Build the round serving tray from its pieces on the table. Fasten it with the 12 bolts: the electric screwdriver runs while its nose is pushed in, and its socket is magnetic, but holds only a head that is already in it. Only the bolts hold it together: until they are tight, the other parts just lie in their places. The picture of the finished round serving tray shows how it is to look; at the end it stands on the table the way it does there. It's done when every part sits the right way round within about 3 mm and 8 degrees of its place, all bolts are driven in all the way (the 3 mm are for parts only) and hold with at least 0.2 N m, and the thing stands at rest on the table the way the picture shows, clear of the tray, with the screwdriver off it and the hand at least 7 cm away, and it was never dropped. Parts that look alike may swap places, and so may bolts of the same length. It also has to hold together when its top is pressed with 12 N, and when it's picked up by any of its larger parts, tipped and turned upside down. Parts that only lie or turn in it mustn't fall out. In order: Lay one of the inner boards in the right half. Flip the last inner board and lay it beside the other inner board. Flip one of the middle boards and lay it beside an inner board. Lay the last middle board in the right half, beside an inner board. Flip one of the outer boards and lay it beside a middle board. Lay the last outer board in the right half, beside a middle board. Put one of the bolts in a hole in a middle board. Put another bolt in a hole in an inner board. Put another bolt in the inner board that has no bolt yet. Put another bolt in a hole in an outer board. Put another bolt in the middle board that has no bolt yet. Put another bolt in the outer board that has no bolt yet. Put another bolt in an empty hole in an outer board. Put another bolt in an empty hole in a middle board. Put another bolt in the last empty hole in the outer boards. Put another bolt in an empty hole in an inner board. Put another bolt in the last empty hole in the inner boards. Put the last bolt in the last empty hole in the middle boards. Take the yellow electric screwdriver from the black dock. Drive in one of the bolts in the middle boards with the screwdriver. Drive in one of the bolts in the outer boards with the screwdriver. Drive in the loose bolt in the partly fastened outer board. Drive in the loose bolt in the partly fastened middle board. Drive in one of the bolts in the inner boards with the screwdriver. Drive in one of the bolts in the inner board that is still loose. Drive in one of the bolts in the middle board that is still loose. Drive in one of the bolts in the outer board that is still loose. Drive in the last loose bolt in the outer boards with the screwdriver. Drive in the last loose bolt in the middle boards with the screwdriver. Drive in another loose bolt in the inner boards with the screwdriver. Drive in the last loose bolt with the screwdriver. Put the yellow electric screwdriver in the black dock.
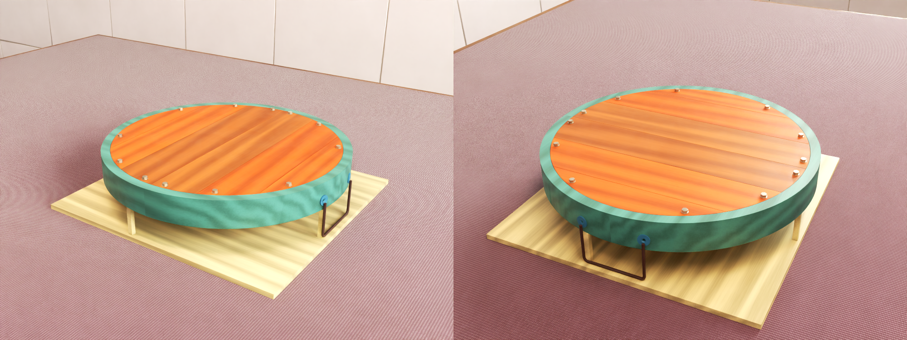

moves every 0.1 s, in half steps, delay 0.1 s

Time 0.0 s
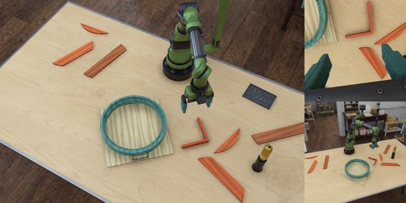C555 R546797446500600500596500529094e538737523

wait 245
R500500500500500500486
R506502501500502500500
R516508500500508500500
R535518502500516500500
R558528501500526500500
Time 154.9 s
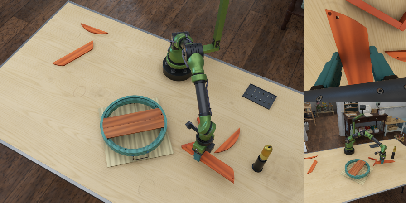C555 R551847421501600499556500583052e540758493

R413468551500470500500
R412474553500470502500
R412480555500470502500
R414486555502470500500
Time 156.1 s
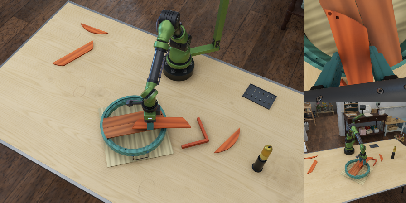C555 R497839453500600500494500600052e518742517

R425496548500472500500
R439504537500478500500
R460514522502486500500
R480520511500492500500
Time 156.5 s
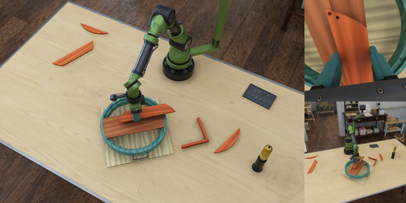C555 R479839464501600500473500596052e512742521

R493524504
R500522502
R502514501
hold
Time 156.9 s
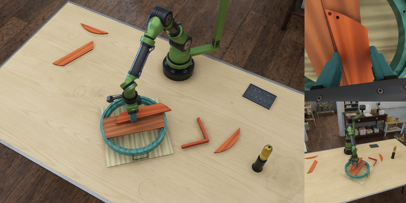C555 R478844464501600500471500596052e510743520

hold
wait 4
R500500498500500500515
hold
R500500500
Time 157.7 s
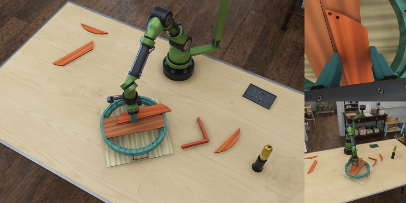C555 R478844464501600500471500596052e510743520

hold
hold
hold
hold
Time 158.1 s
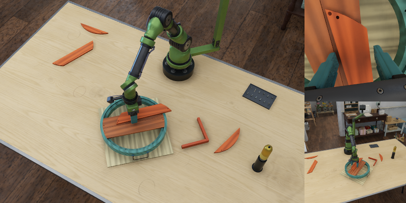C555 R478844464501600500471500596067e510743520

R500490500
R500478502500500502460
R505470503500494508460
R515472505502484516460
R528480506501472529463
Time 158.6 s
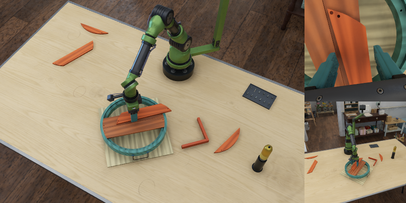C555 R479840465497600500468499595055e514740523

R537490508501462541500
R543494510501454547500
R545492510501454549500
R547492509503454549500
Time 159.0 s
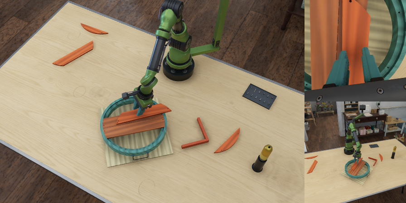C555 R486837466472596496447488584026e523737528

R551494509507456550500
R552494511512460553500
R550490511517462554500
R547490509519464555500
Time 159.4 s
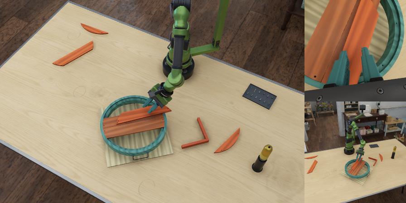C555 R496836469441580487433461563026e532735531

R549490509521468555500
R551492509523470556500
R553492508525472556500
R555496508526474558500
